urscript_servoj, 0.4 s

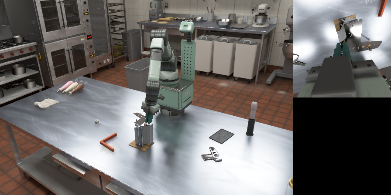R joints -20 42 3 96 -15 46 34, 480 126 188, 0 -16 -99, -3 -99 16, 8. Camera 1507 891 947, -72 -54 -43, -59 81 -4
servoj([-0.3482, 0.7379, 0.0474, 1.6786, -0.2573, 0.8019, 0.6009])
rq_move(233)

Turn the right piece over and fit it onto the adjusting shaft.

servoj([-0.3536, 0.7443, 0.0437, 1.6720, -0.2604, 0.8092, 0.6048])
rq_move(254)
